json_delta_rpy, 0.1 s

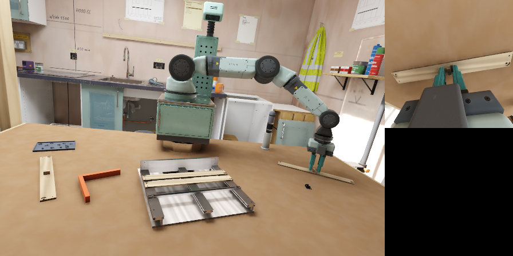R 201 581 783, 1 0 -100, -48 -88 0, 21. Camera 1062 -43 1160, -96 8 -27, 5 99 11

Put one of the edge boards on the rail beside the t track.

{"arm": {"position": {"x": 0.5, "y": -0.2, "z": -0.7}}}
